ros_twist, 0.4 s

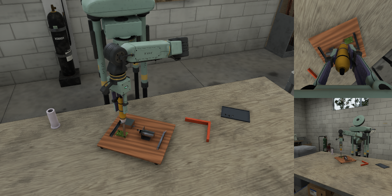R 659 -112 207, 1 1 -100, -85 -52 -2, 29. Base. Camera 1392 -207 779, -78 22 -58, 28 96 -1

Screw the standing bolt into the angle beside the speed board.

twist: {linear: {x: 0.001, y: 0.000, z: -0.008}, angular: {x: 0.00, y: 0.00, z: 0.00}}
gripper: {position: 0.000}
cmd_vel: {linear: {x: 0.000, y: 0.000}, angular: {z: 0.000}}
